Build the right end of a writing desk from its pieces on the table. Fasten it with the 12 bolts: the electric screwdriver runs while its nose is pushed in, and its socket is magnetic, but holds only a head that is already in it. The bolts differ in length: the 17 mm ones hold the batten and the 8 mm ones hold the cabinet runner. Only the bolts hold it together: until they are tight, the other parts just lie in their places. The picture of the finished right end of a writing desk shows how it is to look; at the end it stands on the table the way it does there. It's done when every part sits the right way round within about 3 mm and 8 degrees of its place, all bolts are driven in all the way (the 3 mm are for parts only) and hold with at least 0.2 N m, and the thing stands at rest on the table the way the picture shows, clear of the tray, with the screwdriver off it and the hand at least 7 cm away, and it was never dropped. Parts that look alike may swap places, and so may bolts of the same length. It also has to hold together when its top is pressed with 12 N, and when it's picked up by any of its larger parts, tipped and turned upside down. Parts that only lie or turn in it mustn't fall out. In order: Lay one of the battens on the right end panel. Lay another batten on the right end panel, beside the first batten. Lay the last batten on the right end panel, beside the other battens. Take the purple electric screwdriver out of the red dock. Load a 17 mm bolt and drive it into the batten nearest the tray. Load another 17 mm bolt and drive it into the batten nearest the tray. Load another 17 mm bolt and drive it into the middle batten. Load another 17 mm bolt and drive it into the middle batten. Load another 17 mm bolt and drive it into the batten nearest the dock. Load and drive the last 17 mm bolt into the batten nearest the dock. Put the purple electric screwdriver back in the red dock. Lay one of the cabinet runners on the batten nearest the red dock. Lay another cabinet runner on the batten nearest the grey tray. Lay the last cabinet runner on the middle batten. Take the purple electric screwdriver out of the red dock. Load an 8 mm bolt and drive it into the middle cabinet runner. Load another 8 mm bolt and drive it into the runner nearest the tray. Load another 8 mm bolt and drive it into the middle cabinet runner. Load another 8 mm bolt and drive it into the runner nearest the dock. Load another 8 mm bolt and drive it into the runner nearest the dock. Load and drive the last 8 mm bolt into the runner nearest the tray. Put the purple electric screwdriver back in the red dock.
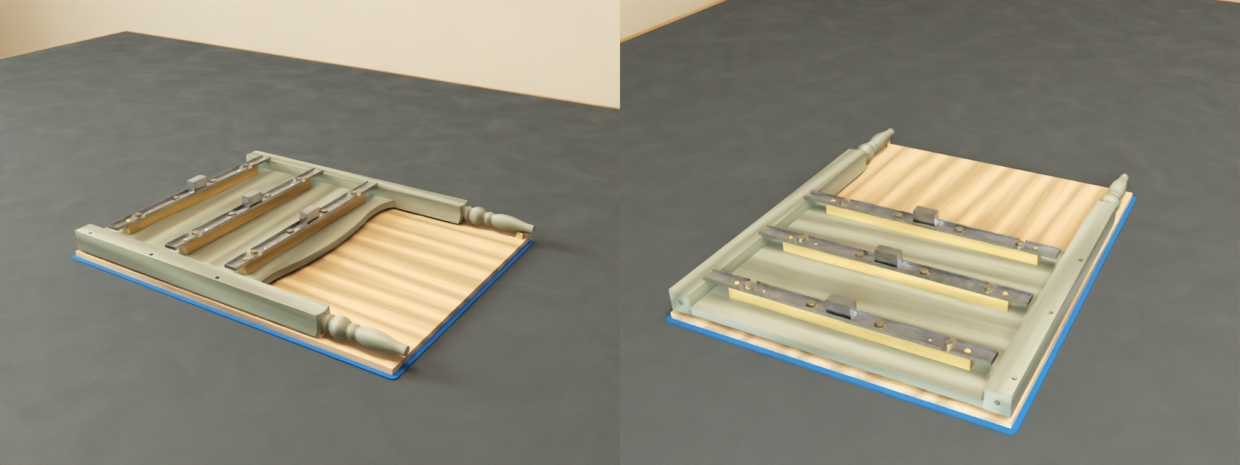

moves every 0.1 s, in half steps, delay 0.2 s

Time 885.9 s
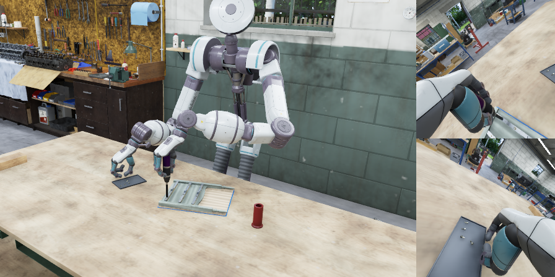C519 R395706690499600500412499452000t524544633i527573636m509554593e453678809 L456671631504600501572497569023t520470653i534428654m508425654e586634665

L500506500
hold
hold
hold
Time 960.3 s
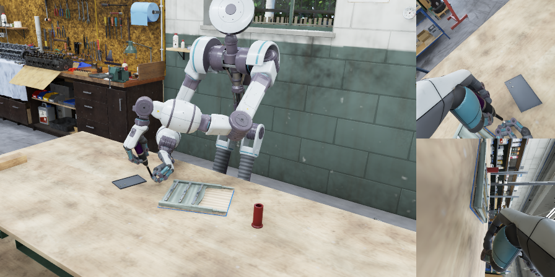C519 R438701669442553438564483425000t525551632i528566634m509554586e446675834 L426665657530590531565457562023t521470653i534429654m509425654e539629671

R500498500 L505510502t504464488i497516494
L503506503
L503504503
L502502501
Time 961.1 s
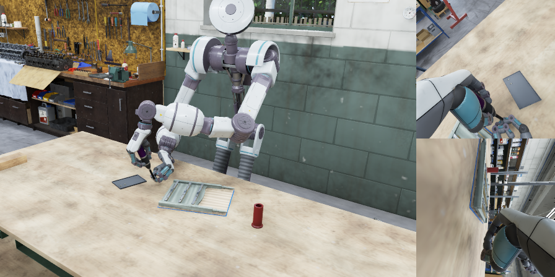C519 R438701669442553438564483425000t525551633i528566634m509554586e446675834 L428669659530590532565457562023t521470653i534429654m509425654e541631671

hold
L499500502
hold
L498500499502506501500
L501500498505518504500
L503500499509528509500
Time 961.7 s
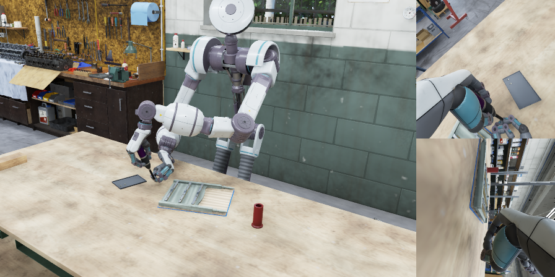C519 R438701669442553438564483425000t525551633i528566634m509554586e446675834 L428669659530590531565456562023t521470653i534428654m509425654e541630671

L504498502510532511500
L502498505510534511500
L501498507510534511500
L499498506513534510500
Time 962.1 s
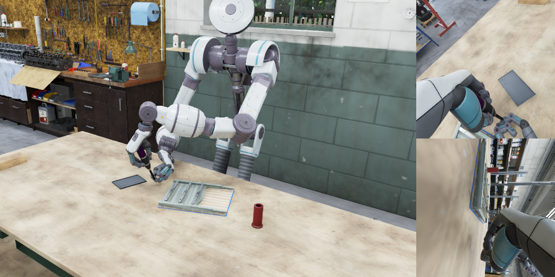C519 R438701669442553438564483425000t525551633i528566634m509554586e446675834 L428669659531590531577457547023t521470653i534428654m509425654e543631671

Rt499503498 L498500505513534510500
Rt499504498i500497499m500500499 L496500505512534512500
Rm500500498 L497500501512534512500
Rt500505497 L498500499512534512500
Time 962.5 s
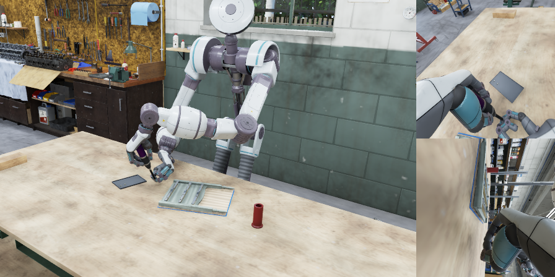C519 R438701669442553438564483425000t525551633i528566634m509554586e446675834 L428669660532590530590462519023t521470653i534429654m509425654e543631671

Rt500506497i501496498m500501498 L499500497510534511500
Rt500505498i501497499m500501498 L501502498511534509500
Rt500503498i500498499m500501500 L504500500513534510500
R499502502m500500501 L504498502509524509500
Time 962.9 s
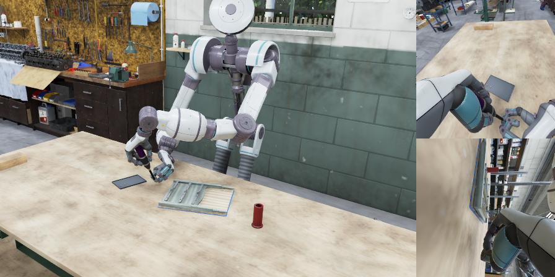C519 R438701669442553438564483425000t525551633i528566635m509555584e446675834 L428669660532590529595469492023t521470653i534428654m509425654e541630671

Rm500499502 L504498502500500500500
L501498503493476492500t503464488
Rt500504498 L502500501490466489500
Rt500503499 L502500501490464489500
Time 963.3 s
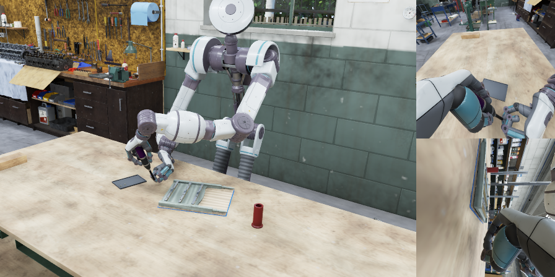C519 R438701669442553438564483425000t524551633i528566634m509554585e446675834 L428670660531591529595473483023t521470653i534428654m509425654e541630671

L501500498490464489500
Rm500500501 L501500498488464488500t504464488
L500500500489464486500
L500500500488466488500
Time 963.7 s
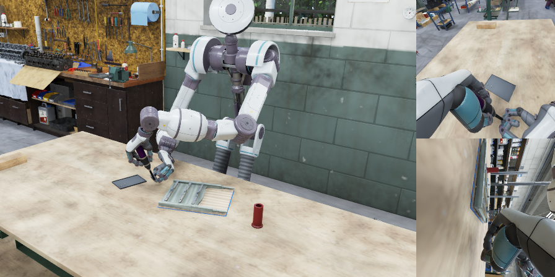C519 R438701669442553438564483425000t524551633i528566634m509554585e446675834 L428670660531590530594466506023t520470653i534429654m509425654e543632671

Rt500504498 L500500500488466488500
Rt500503498 L502498501490464489500
L503498499490464489500
Ri500499500 L502500501488466488500
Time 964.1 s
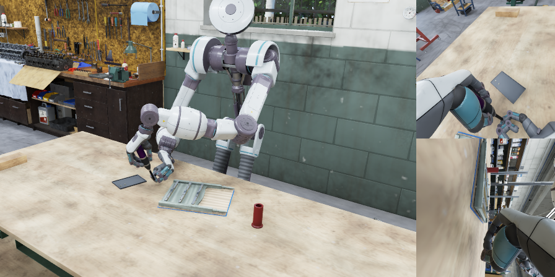C519 R438701669442553438564483425000t524551633i528566634m509554586e446675834 L428670659531590531584459535023t520470653i534428654m509425654e544632671

L502500501489464486500
L500500500492472490500
Rt500504498i500498500 L499498502498498499500t505464488i497515494
Ri500499500 L501498503506522505500
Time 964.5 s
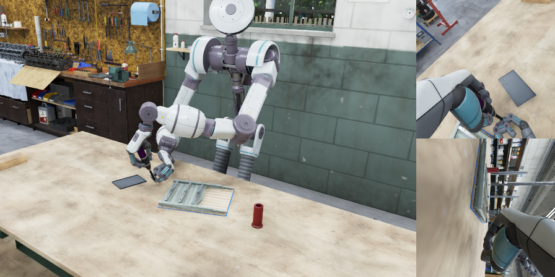C519 R438701669442553438564483425000t524551633i528566634m509554586e446675834 L428670659530590532569457558023t520470653i534428654m509425654e542632672

R501498498 L502498501511534509500
L499500502513536510500m498520490
Ri500498499 L501500503513534510500
Rt501505497i501497499m500500499 L501500503511530509500m499520490
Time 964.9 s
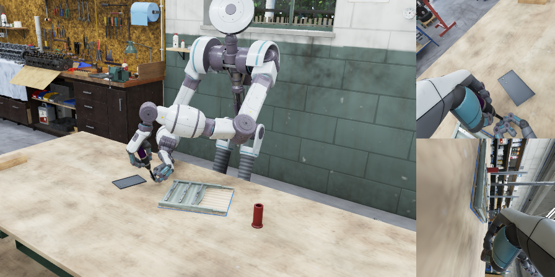C519 R438701669442553438564483425000t524551633i528566635m509554586e446675834 L428670659531590530579458544023t521470653i535429654m509425654e543632672

Rt501506497m500501498
Rt500503498i500498500m500500499
hold
Rm500500501
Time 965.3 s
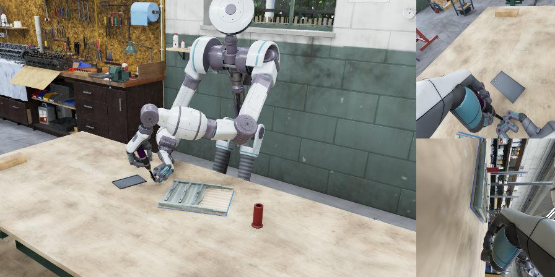C519 R438701669442553438564483425000t525551633i528566635m509555585e446675834 L428670660531590530588461528022t521470653i535429654m508425653e544632671

Rt500504498m500500501
hold
Rm500500501 Le467560564
L500498500501498498500
L498500504498490495500t503464488e486518520
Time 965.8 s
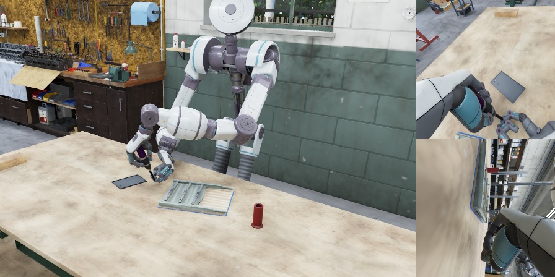C519 R438701669442553438564483425000t524551633i528566635m509554586e446675834 L428670659531590530588461528022t521470653i535428654m508425654e541637676

L497484497493482492500e502478481
L500486496493474490500e504472476
L498484495492470490500e502468472
L496478494490468489500e498462471
